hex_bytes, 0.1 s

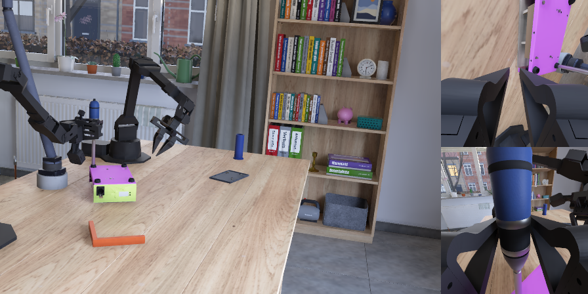R -402 316 1676, 34 -8 94, 94 0 -35, 34. L -199 413 1705, -48 83 -28, -81 -54 -23, 14. Camera 1298, 2 22 98, 100 -7 0

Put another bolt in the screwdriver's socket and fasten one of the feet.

7F48008048008008008DB80E6DE7B38937F389DDC8
